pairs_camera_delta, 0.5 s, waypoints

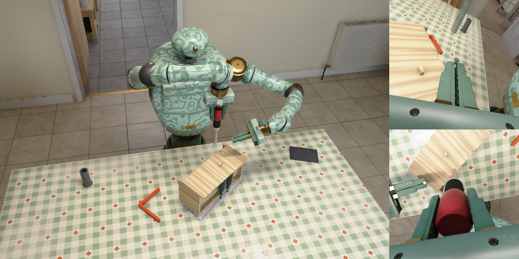R 92 -51 1369, -1 75 66, -98 12 -15, 36. L 176 44 1497, -94 34 8, -23 -78 58, 2. Base. Camera 1318, 1 -74 -67

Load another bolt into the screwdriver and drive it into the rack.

R: position x=+1 y=-1 z=+0 rotation rx=+0.2 ry=+0.6 rz=+0.5 grip=-36 | L: position x=-58 y=+35 z=-7 rotation rx=-13.2 ry=-6.4 rz=+9.9 grip=-1 | base forward=+0 left=+1 turn_left=+0.0
